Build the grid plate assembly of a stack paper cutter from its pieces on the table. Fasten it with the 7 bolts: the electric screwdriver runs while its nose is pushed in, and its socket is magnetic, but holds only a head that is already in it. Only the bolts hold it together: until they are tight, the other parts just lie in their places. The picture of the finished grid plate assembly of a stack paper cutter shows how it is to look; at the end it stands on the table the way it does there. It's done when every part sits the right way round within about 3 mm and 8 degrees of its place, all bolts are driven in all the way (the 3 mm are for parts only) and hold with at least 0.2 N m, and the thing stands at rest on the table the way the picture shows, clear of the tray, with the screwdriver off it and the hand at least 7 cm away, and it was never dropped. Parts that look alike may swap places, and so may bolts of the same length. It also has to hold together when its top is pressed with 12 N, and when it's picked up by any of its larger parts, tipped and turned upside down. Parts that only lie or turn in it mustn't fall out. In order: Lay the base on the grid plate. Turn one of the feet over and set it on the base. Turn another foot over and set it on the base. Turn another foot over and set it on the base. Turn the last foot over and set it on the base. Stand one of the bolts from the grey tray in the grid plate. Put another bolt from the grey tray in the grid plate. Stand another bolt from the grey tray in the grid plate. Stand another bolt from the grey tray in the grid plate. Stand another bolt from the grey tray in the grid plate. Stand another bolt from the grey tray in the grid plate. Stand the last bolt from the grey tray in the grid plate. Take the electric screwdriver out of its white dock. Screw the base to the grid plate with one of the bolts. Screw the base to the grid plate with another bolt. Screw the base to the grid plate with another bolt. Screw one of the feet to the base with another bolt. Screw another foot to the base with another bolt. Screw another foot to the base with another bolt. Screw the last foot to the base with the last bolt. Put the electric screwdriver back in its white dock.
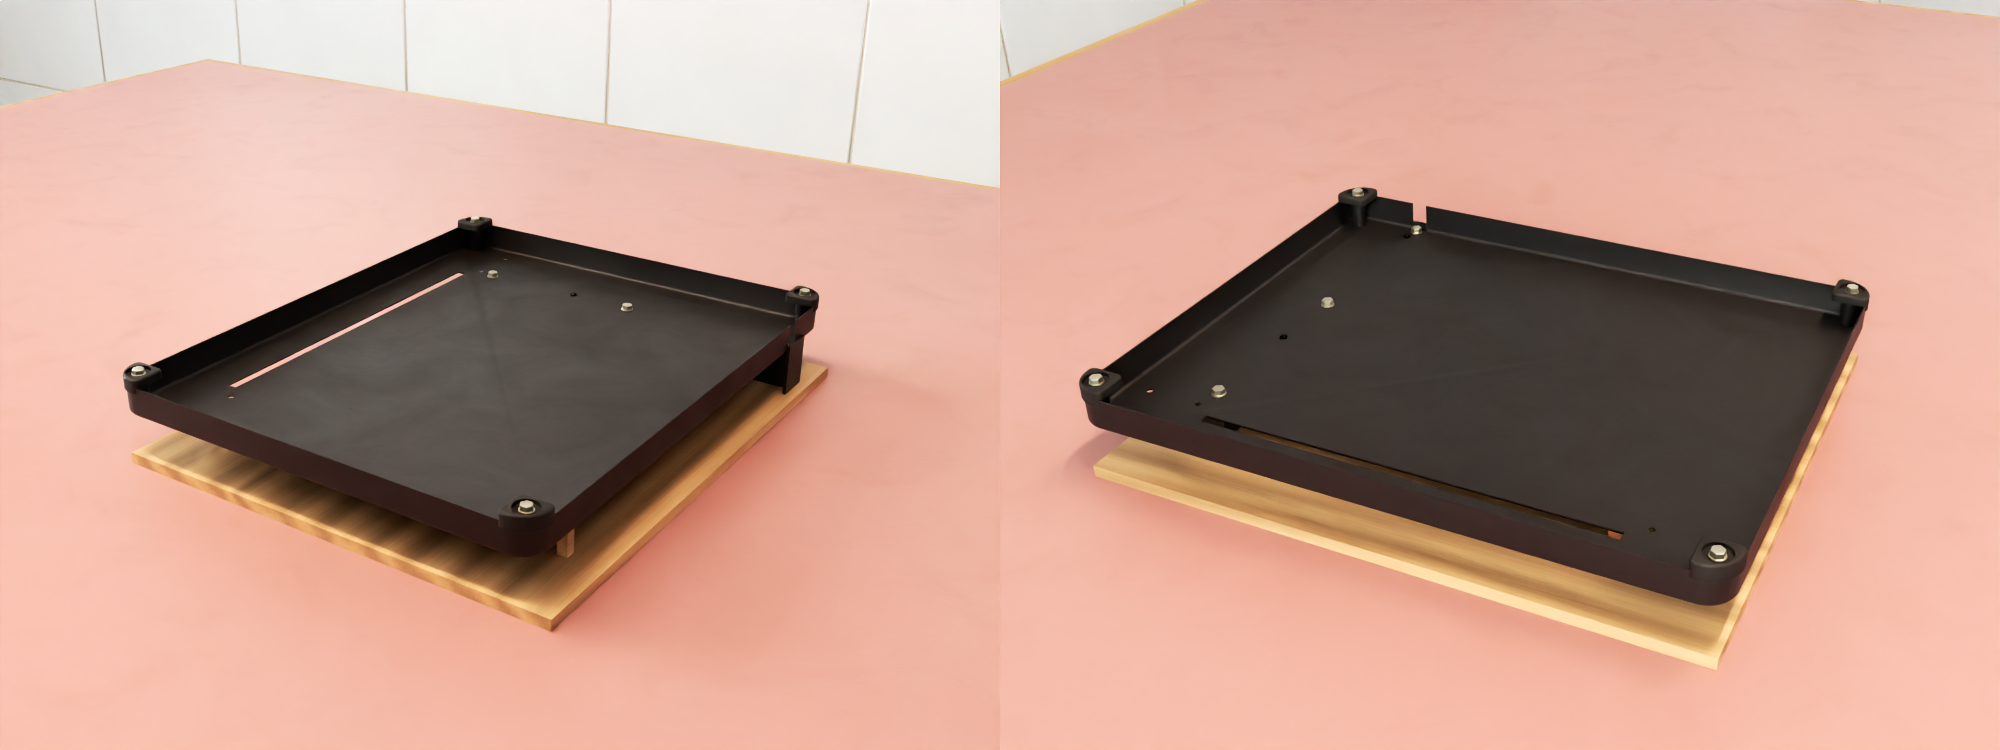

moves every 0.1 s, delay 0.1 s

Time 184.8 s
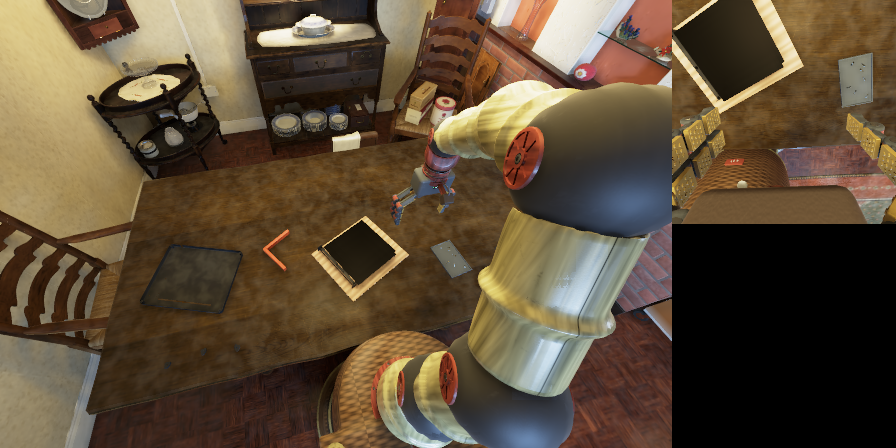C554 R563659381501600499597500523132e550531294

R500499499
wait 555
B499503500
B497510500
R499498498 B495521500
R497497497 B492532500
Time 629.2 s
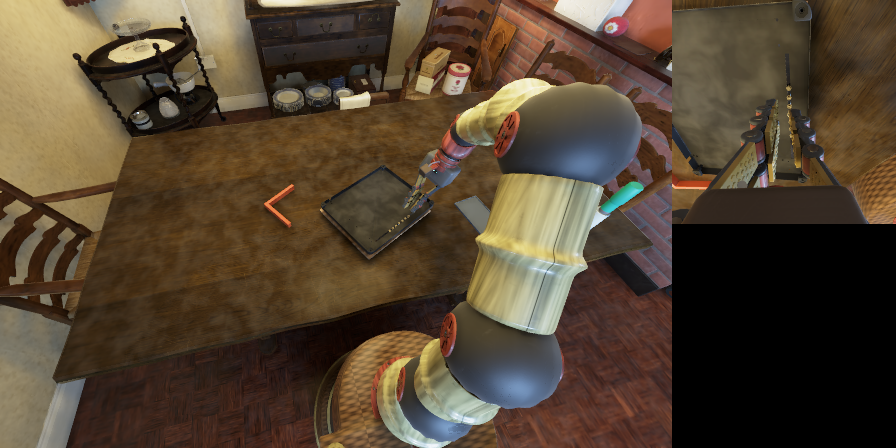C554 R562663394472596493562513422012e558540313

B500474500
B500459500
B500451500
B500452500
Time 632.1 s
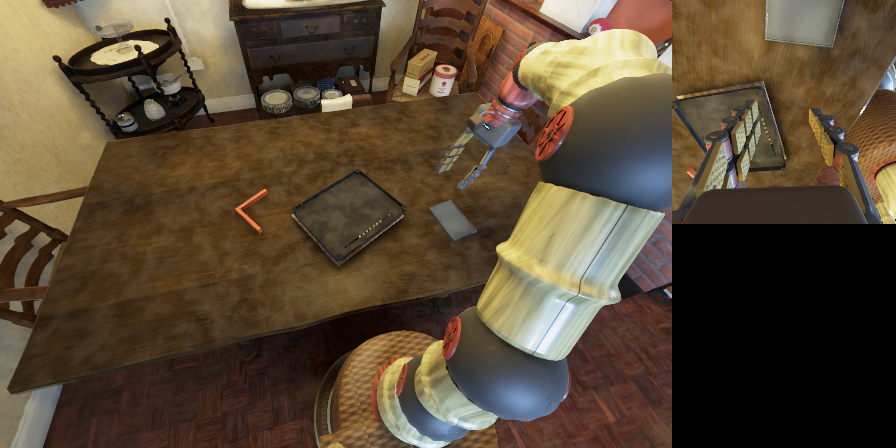C554 R583627392476597495551508414059e560532301

R549479493498510495500
R550482493498510495500
R552487492498510495500
R553491493499510496500
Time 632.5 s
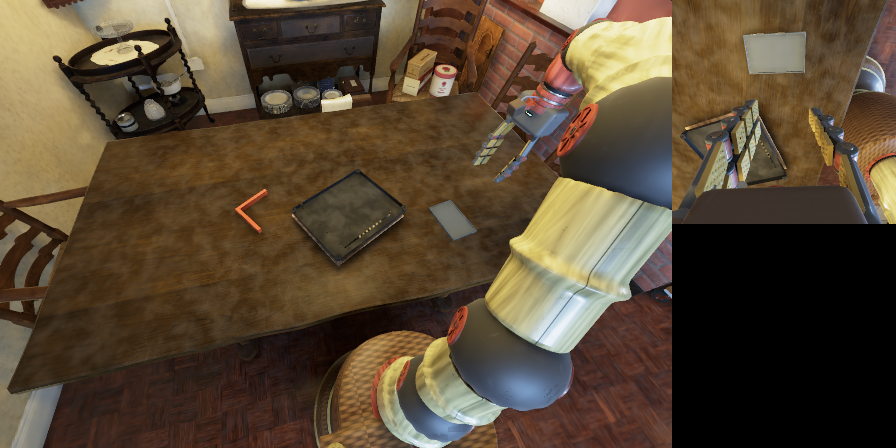C554 R605617389481598495537503407058e565533302

R552495493499510496500
R551497493499509495500
R551498493500509495500
R552499493500509495500
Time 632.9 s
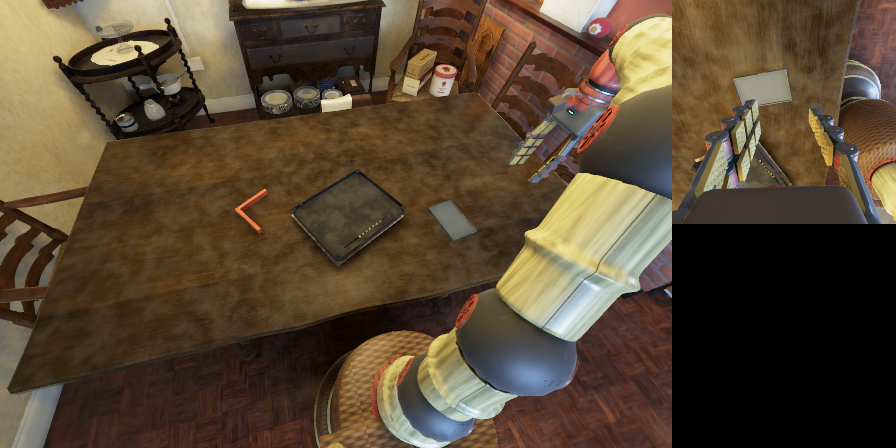C554 R627616387486599496524500403058e573536304

R553498493500508495500
R554497493500508495500
R555497493500508495500
R556499493500508495500
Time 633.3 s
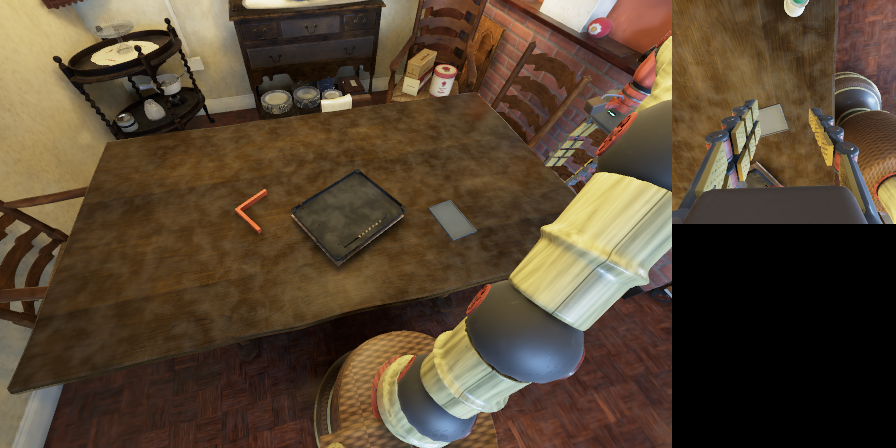C554 R649615384491600498512499401058e583540307

R555500492500507495500
R552501492501507495500
R546505493501506495500
R539509495501505496500
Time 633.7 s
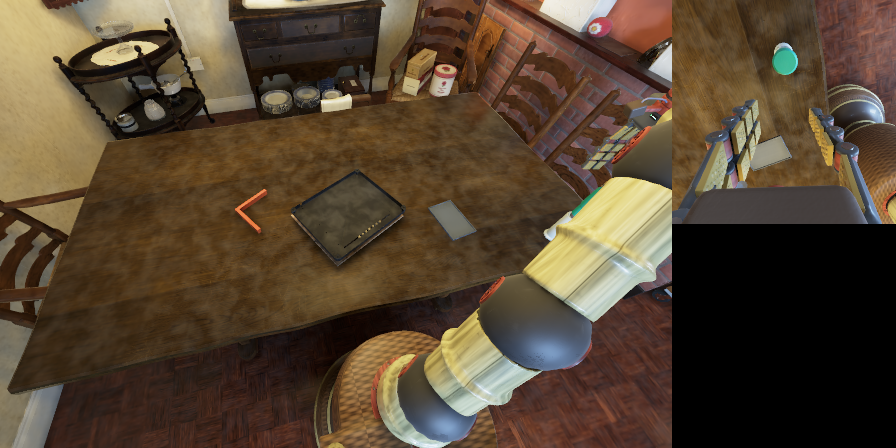C554 R670616381496600499501499400058e594547311

R527512496500503497500
R515510497500502498500
R505505498
hold
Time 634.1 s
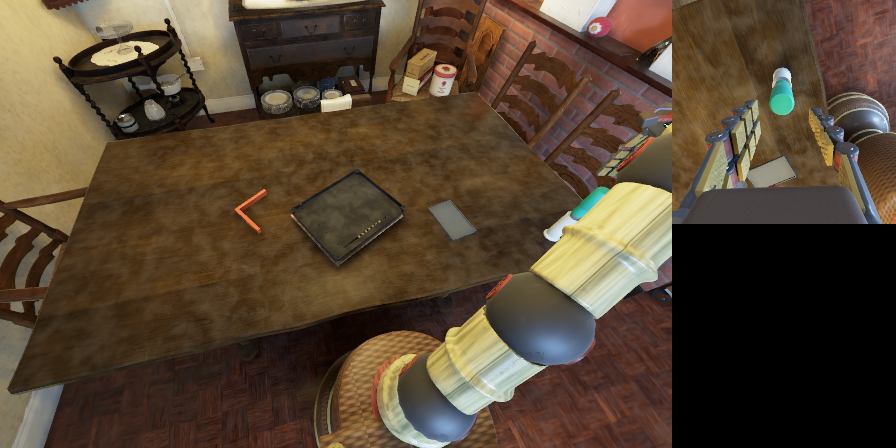C554 R680621380499600499497499400058e600552313

R499498499
hold
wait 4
R499499499
R500503499
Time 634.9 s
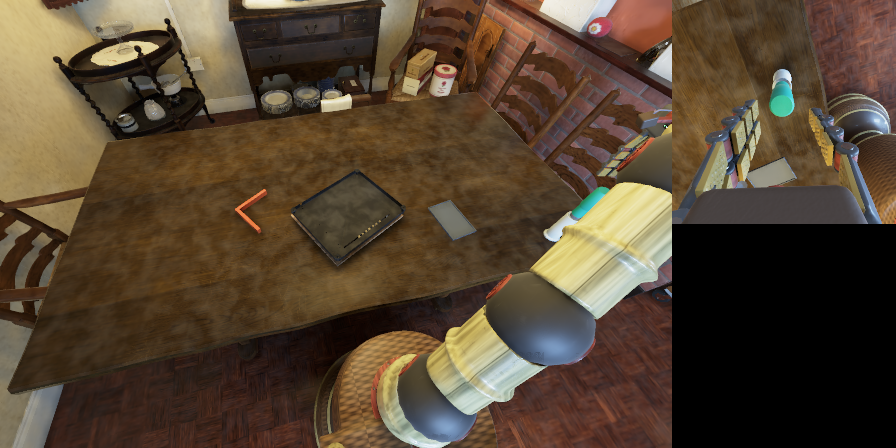C554 R681621380499600499497499400058e601552313

R501508500
R502515500
R502520500
R502525499
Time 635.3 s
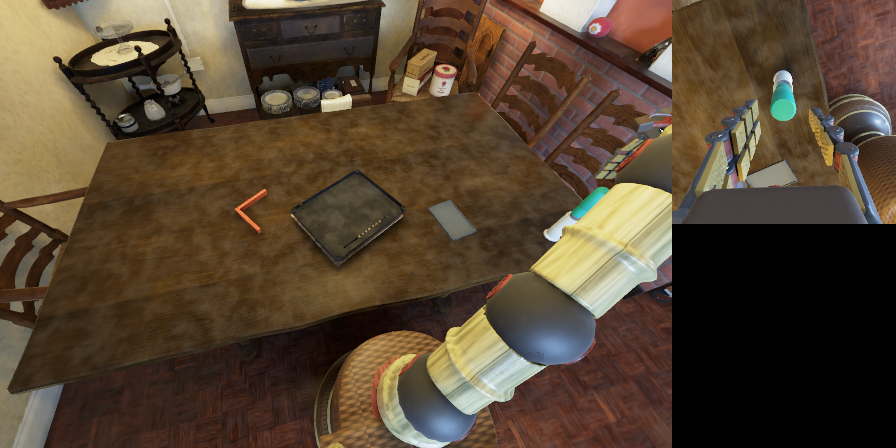C554 R682625381499600499497499400058e601553313

R501527499
R501528499
R501526499
R500522499
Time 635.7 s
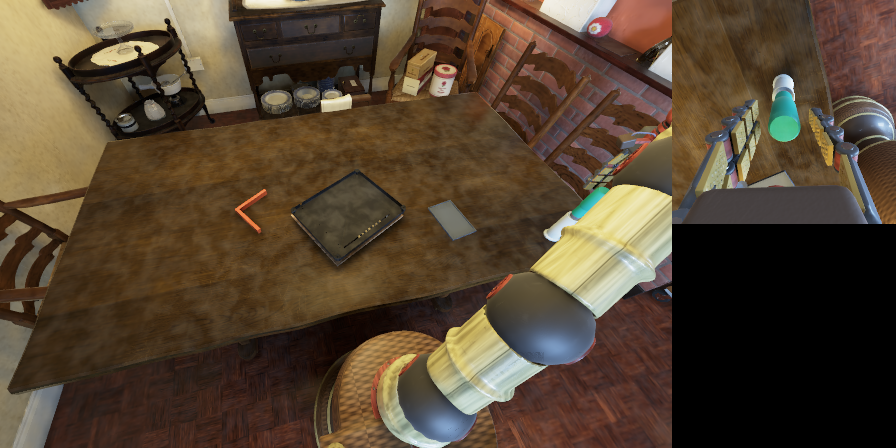C554 R682636381499600499497499400058e603555314

R498518499
R498511499
R498505498
hold
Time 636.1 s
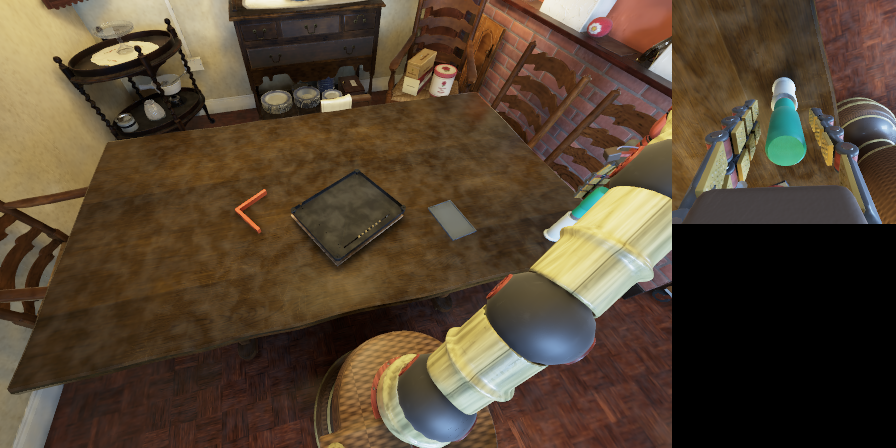C554 R682645381499600499497499400058e603557315

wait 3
R499498499500500500460
R499498499500500500460
R499498499500500499460
hold
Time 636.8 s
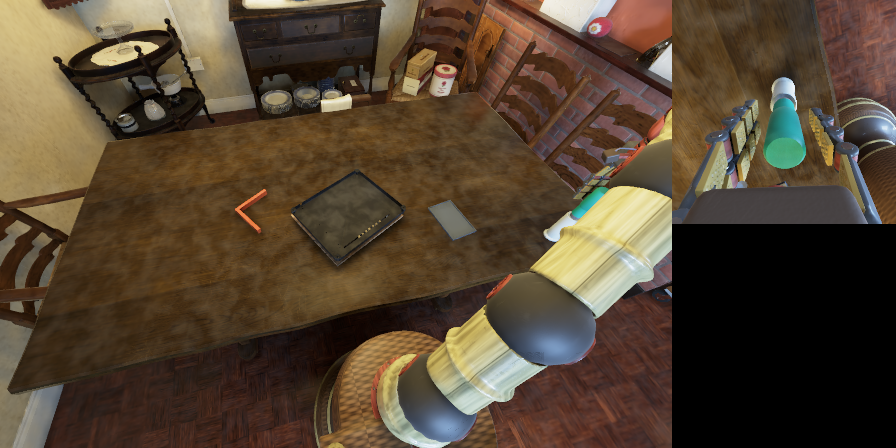C554 R682645381499600499497499400058e603557315

R499498499501500500460
R499498499501500500460
R500498498500500500462
R499498499
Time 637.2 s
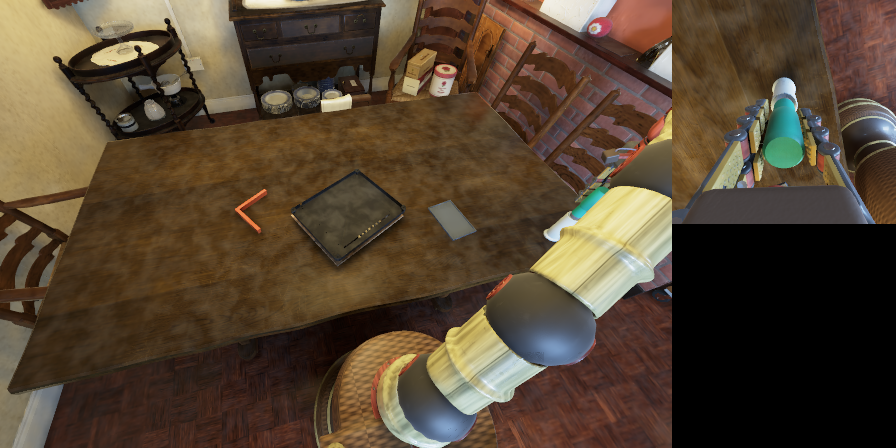C554 R682645381500600500497500400034e603556314

hold
hold
hold
hold
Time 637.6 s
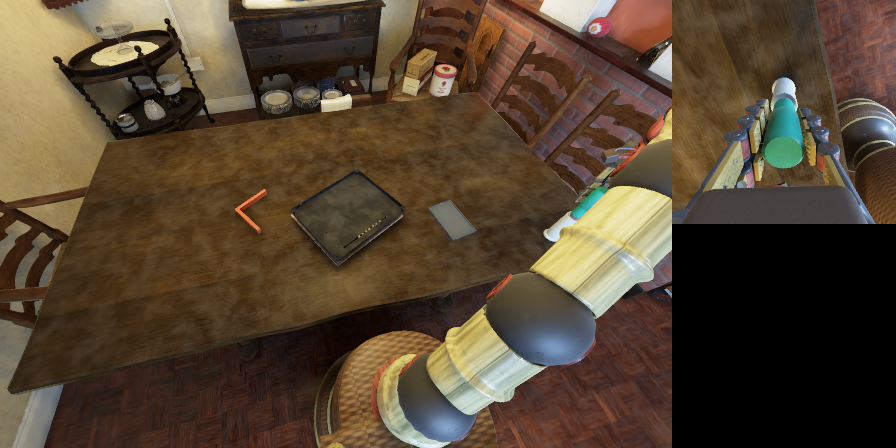C554 R682645381500600499497499400034e603556315

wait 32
R499497499
R499492499
R499485499
R500473500
R500465500
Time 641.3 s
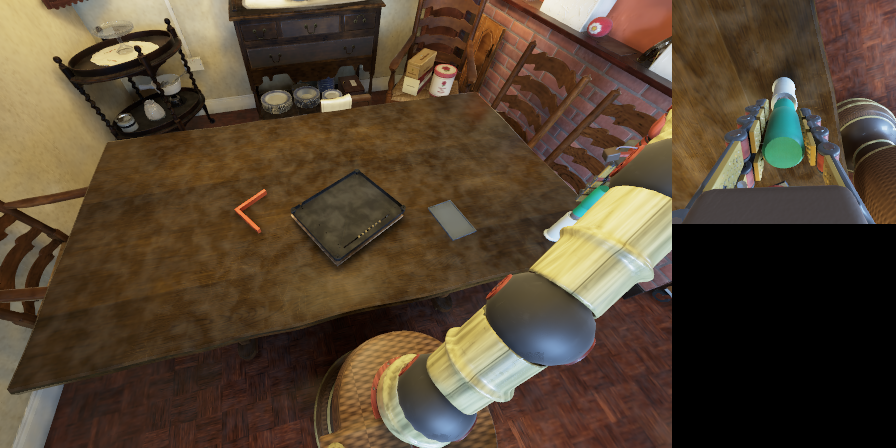C554 R682643381500600499497499400034e603556314

R499461500
R498462499
R499462499
R498463498
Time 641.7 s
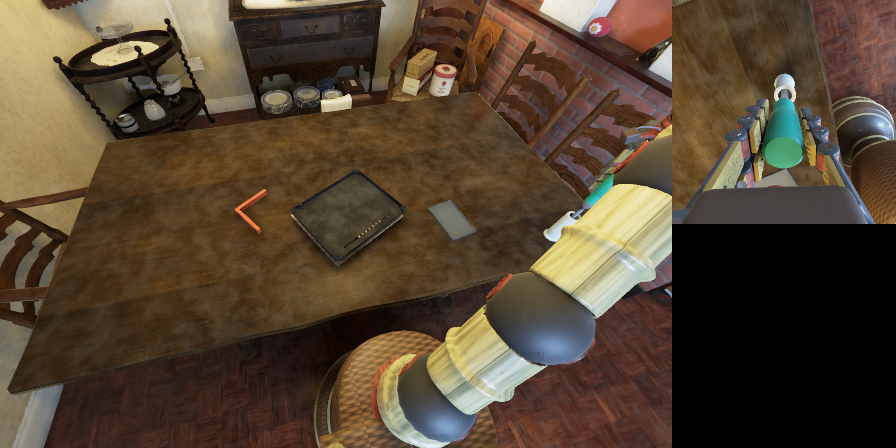C554 R682630382500600499497499400034e602554314

R494465498
R486469498500499500500
R474476498500498500500
R461486498500498500500
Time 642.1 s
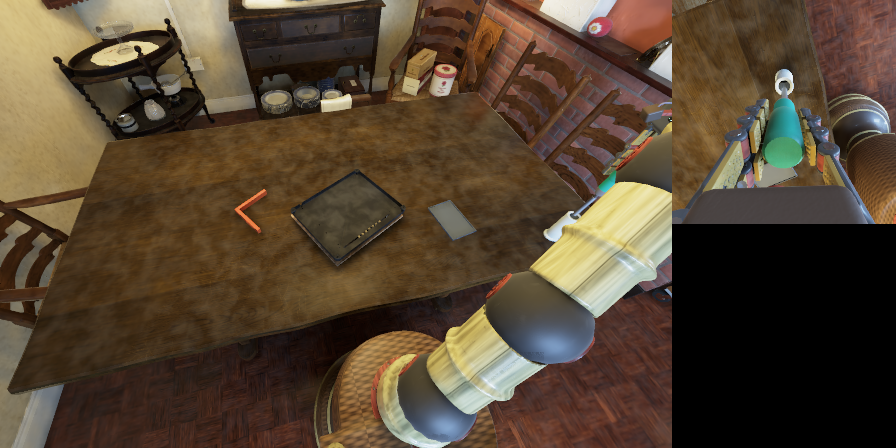C554 R680616381500600499498499400034e600551313

R450494498500497500500
R444497498500496500500
R443498498500496501500
R444497498500496501500
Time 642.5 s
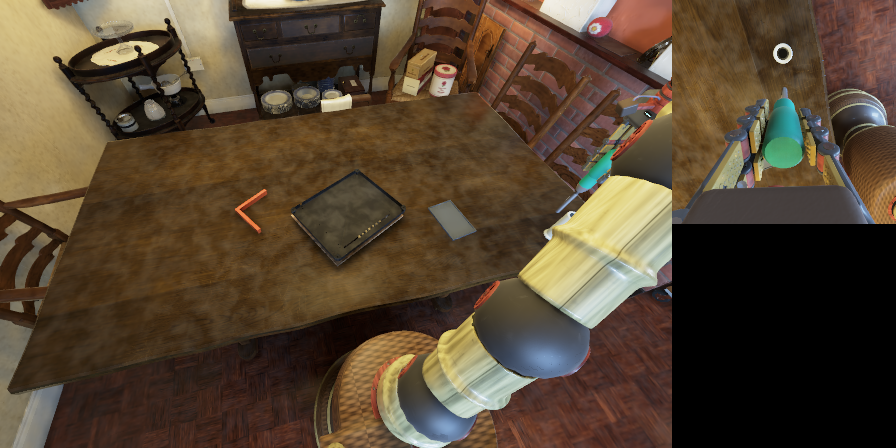C554 R662614381501600499502499400034e587541307

R444495498500495501500
R442495499500494501500
R441496500500494501500
R441498500500494501500
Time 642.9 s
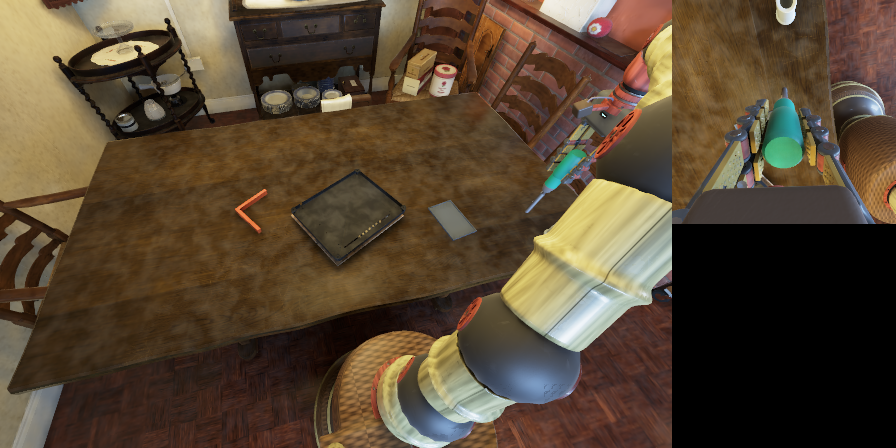C554 R639613381501600500509499400034e573534299

R442497502500494501500
R443496502500493501500
R444496502500493501500
R445497500500492501500
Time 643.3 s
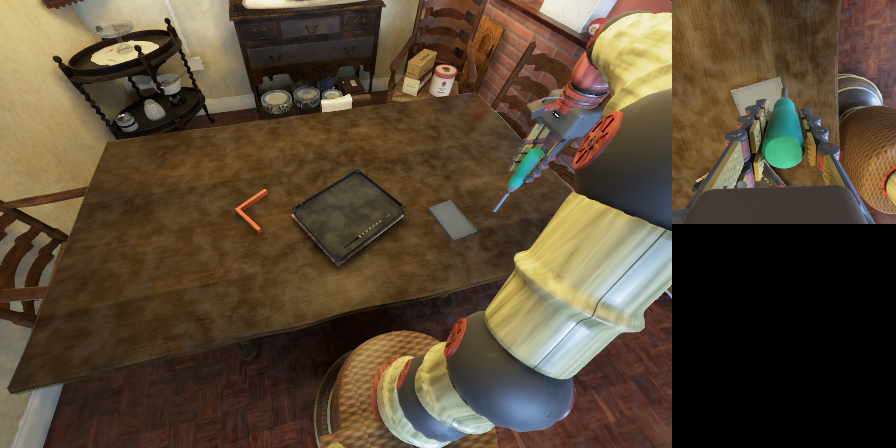C554 R616613382501600499518499402034e562529293

R445497500500492501500
R444497500500492501500
R443498500500491501500
R443499500500491501500
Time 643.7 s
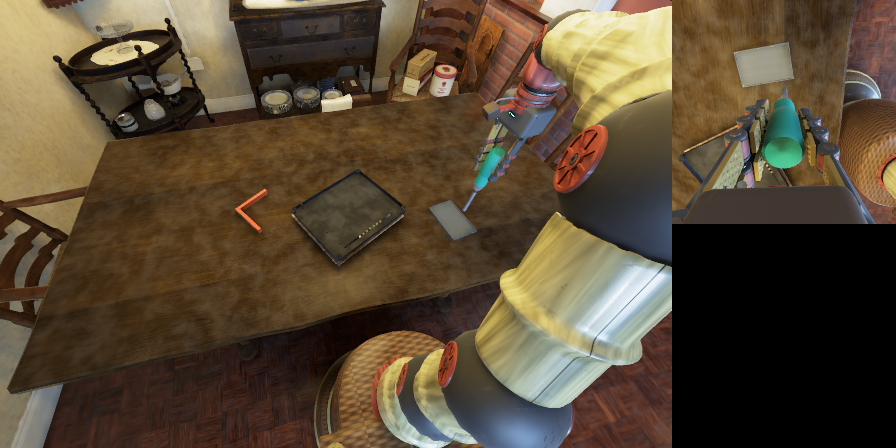C554 R594613382501600499529499404034e554527286

R445499500500490501500
R445498500500490501500
R444499501500490502500
R443500502500490501500
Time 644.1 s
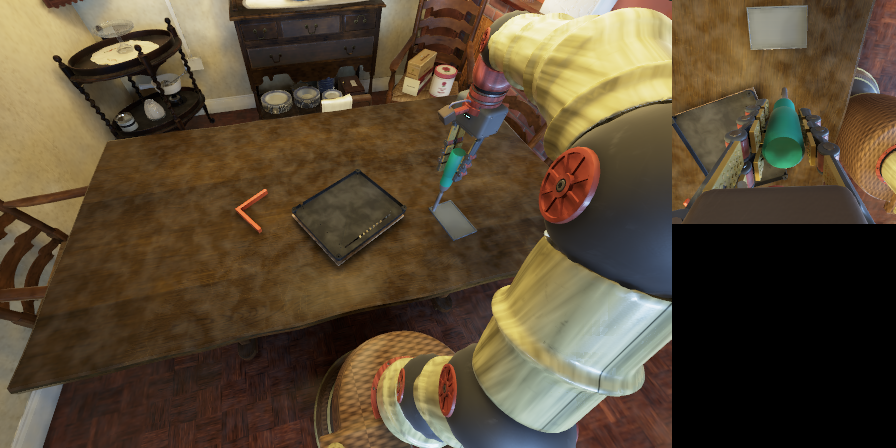C554 R571613382501600499541499409034e549526282

R444503502500489501500
R446507501500489501500
R449512500500490502500
R454518499500491501500
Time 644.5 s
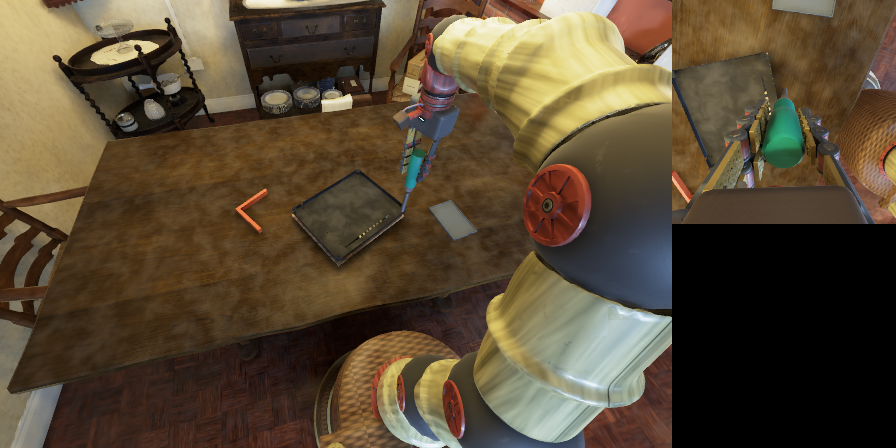C554 R549615383501600499554499416034e546526281

R461527497500493501500
R470532496500495501500
R482528498500496502500
R492519500
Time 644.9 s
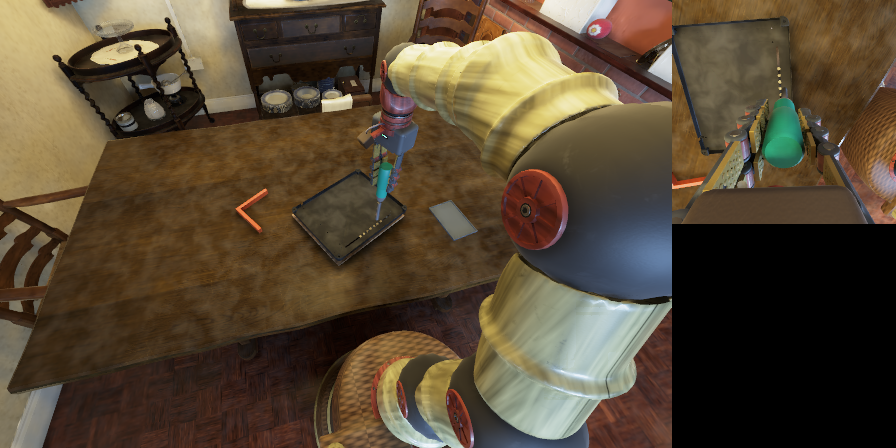C554 R532626382501600499563499422034e543527283

R498507501
hold
hold
R501498499
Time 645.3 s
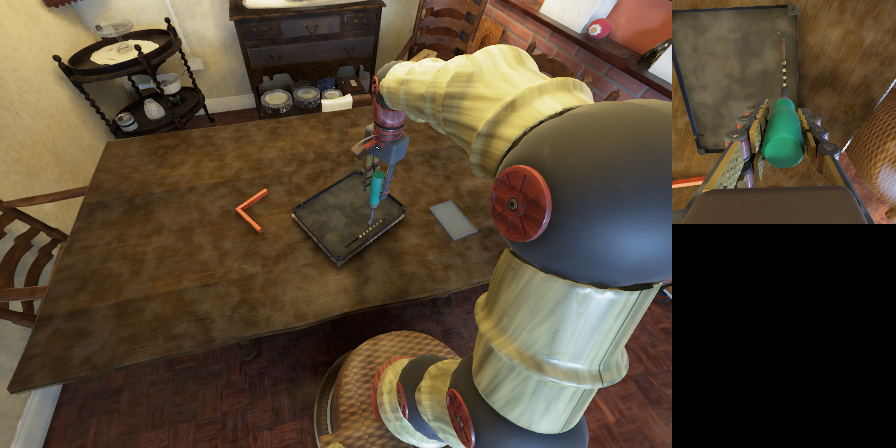C554 R530632382500600499564499424034e543528284

hold
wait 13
R500499499
R498504496501500499500
R494511492
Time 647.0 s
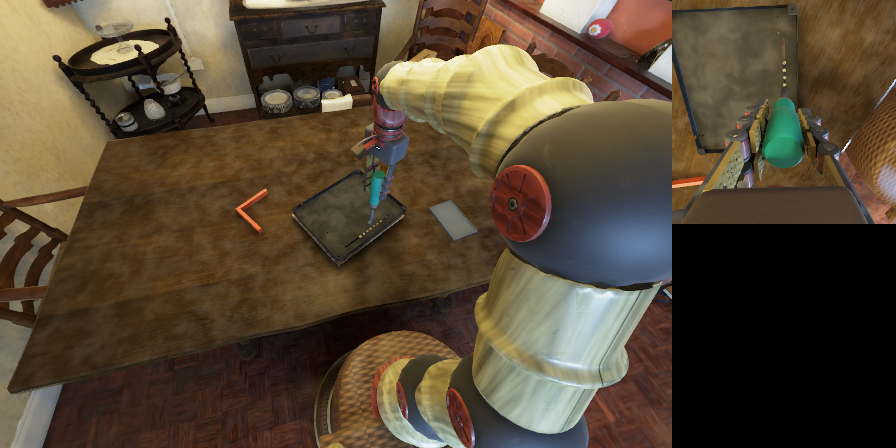C554 R530632382500600499564499423034e543528285

R493512490501500500500
R496506494
hold
hold
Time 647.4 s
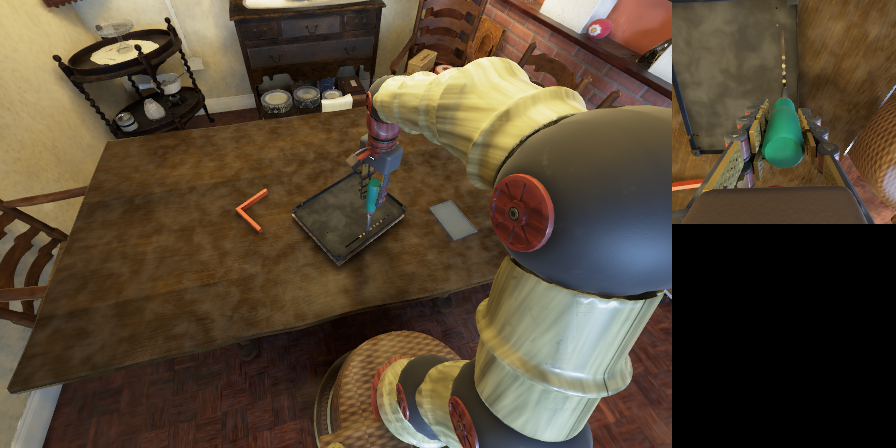C554 R527636380500600500564500423034e542528283

hold
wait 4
R501498499
R502501499
R503503499
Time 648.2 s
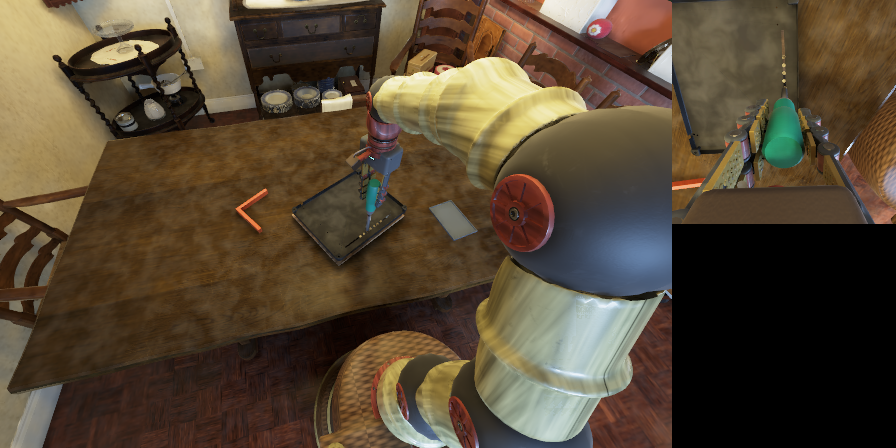C554 R527636380500600500564500423034e542528283

R503503499
hold
R501498499
hold
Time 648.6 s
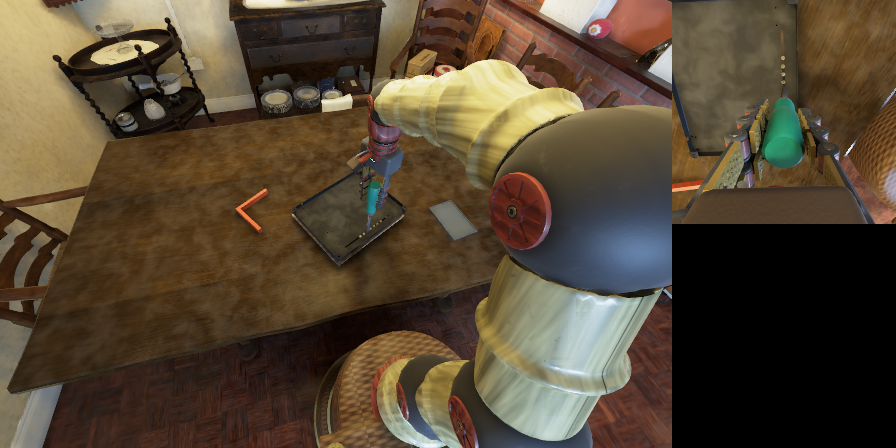C554 R528638380500600500564500423034e542528284

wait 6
R500499499
hold
hold
hold
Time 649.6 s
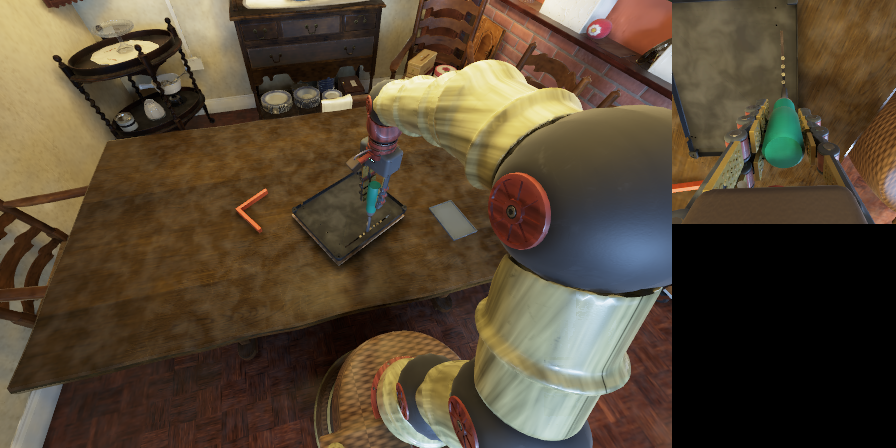C554 R528638380500600500564500423034e542528284

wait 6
R501496499
R501492499
R501490500
R501493500501500500500
hold
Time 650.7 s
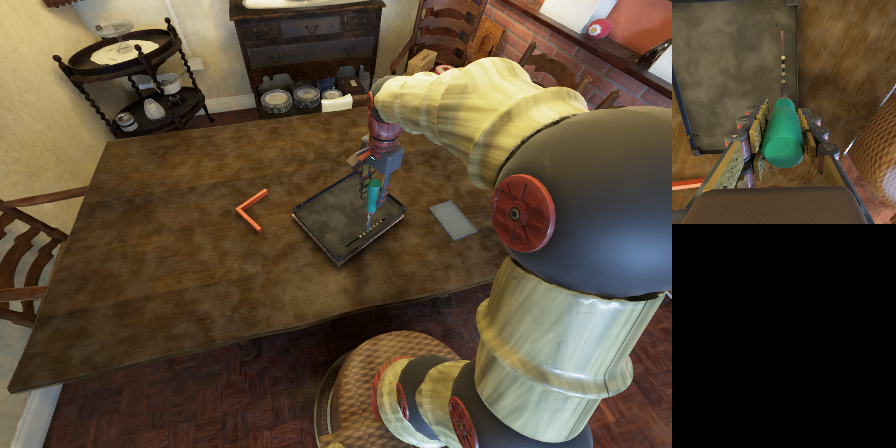C554 R528636380500600500564500423034e542528283

R501498499
R501497499
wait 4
R501500499
R500503499
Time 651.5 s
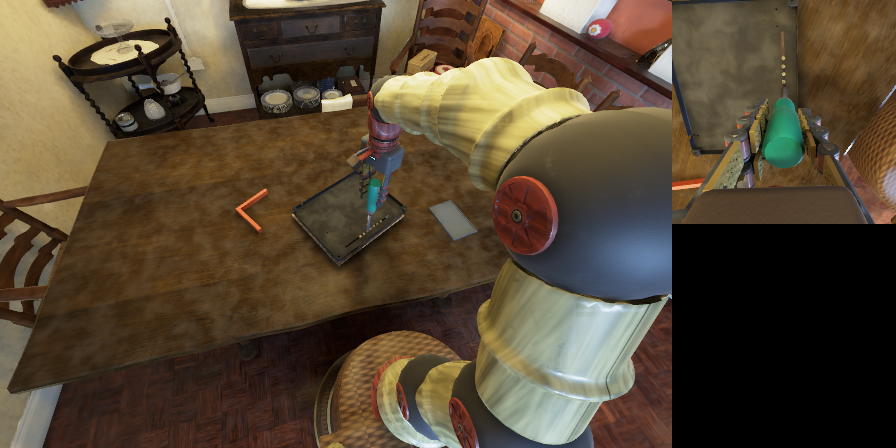C554 R528636380500600501564500423034e542528283

R500504499
R500502499
hold
hold
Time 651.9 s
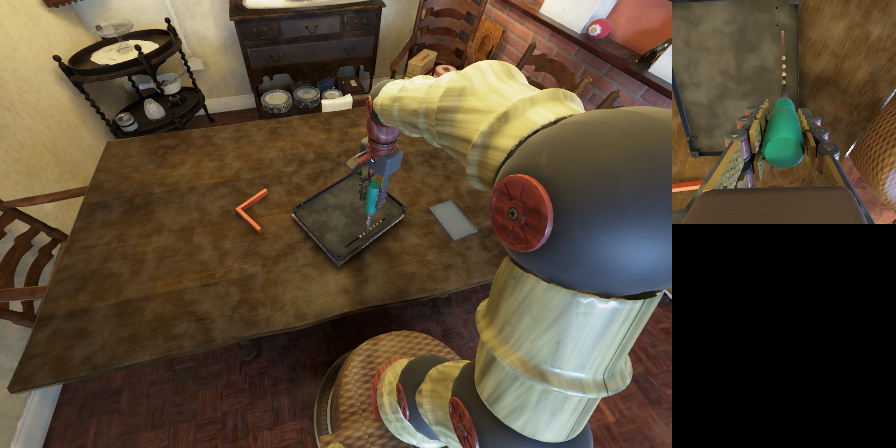C554 R527638380500600501564500423034e542528283

hold
hold
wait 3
R501497499
R501494499
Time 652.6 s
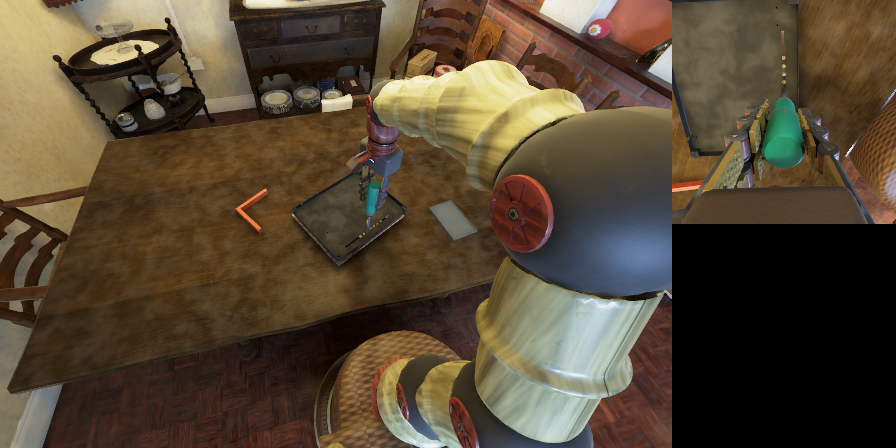C554 R527638380500600501564501423034e542528283

R502492499
R501493499
R501496499
hold
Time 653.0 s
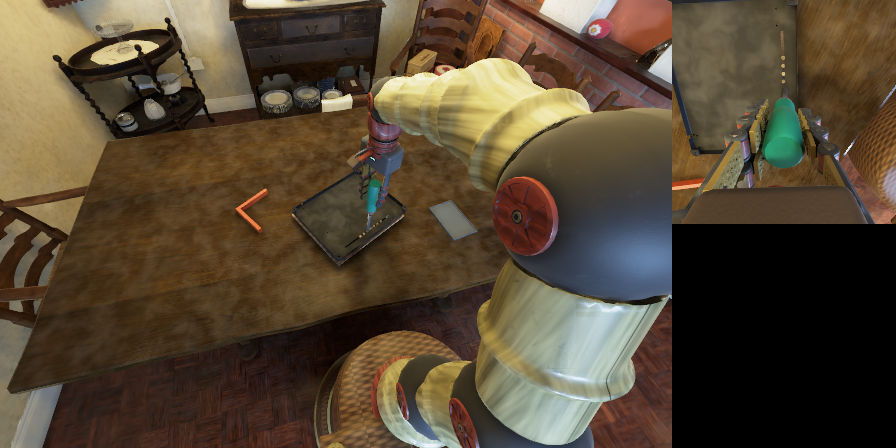C554 R527636380500600501564500423034e542528283

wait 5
R501499499
R501502499
R501504499
hold
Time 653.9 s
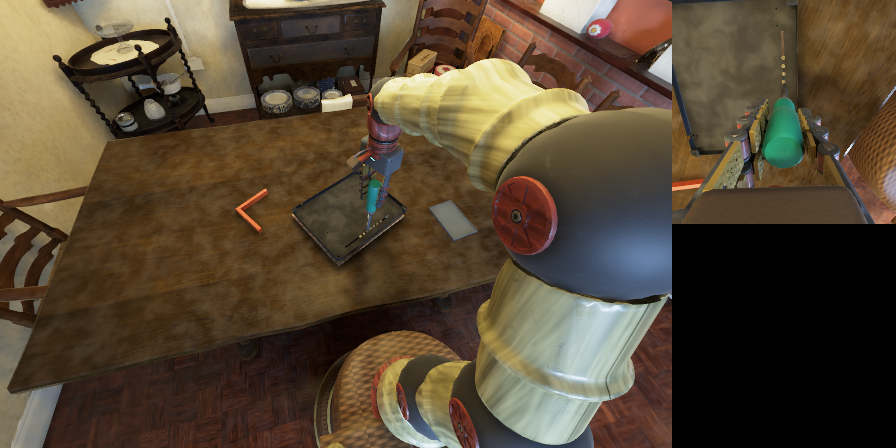C554 R528637380500600501564501423034e542528283

hold
R501499499
hold
hold
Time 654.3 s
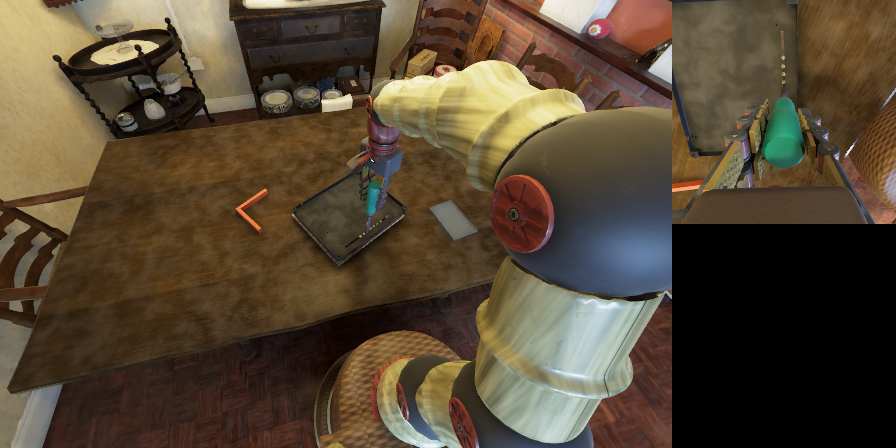C554 R528638380500600501564500423034e542528283

hold
hold
hold
hold
R501497499500496500500
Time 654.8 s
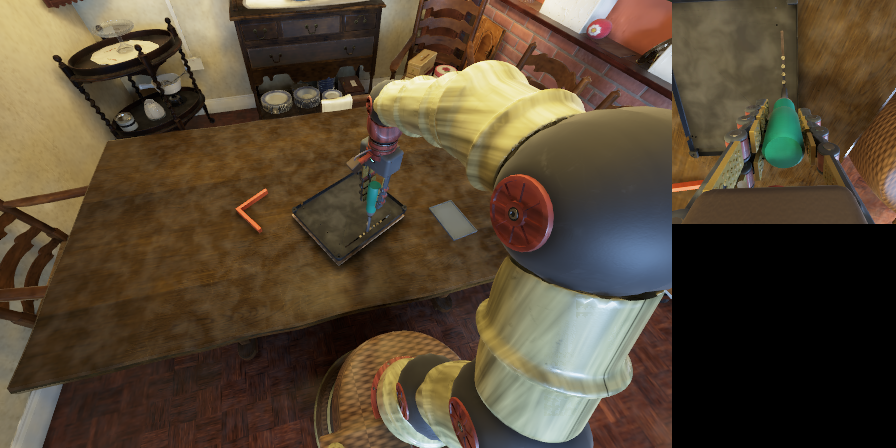C554 R528638380500600501564500423034e542528284

R501494499500491500500
R501492500500489500500
R501492500500492500500
hold
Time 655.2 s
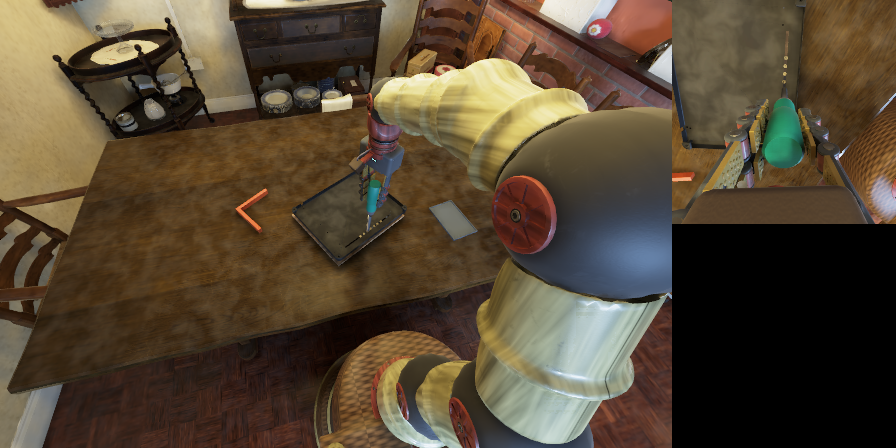C554 R528637380500600501573500431034e542528283

hold
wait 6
R500499499
R500502499
R500505499
